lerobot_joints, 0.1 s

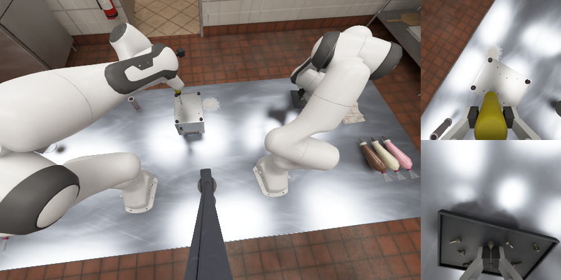R joints -27 36 -8 121 13 24 -145, 512 -698 18, 0 0 -100, -99 -16 0, 2. L joints -1 -28 32 147 45 41 -59, 445 94 348, 23 -40 -89, -86 -50 0, 32. Camera -102 -6 889, 39 -4 -92, -11 -99 0
{"right_j1.pos": -27.3, "right_j2.pos": 35.5, "right_j3.pos": -8.4, "right_j4.pos": 121.4, "right_j5.pos": 12.5, "right_j6.pos": 23.9, "right_j7.pos": -144.6, "right_grip.pos": 2, "left_j1.pos": -0.6, "left_j2.pos": -28.4, "left_j3.pos": 31.9, "left_j4.pos": 147.4, "left_j5.pos": 44.7, "left_j6.pos": 40.7, "left_j7.pos": -59.2, "left_grip.pos": 40}

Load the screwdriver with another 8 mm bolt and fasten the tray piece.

{"right_j1.pos": -27.0, "right_j2.pos": 33.5, "right_j3.pos": -8.9, "right_j4.pos": 122.0, "right_j5.pos": 11.9, "right_j6.pos": 25.3, "right_j7.pos": -144.2, "right_grip.pos": 0, "left_j1.pos": -0.7, "left_j2.pos": -28.0, "left_j3.pos": 32.4, "left_j4.pos": 147.6, "left_j5.pos": 44.4, "left_j6.pos": 40.1, "left_j7.pos": -59.1, "left_grip.pos": 0}
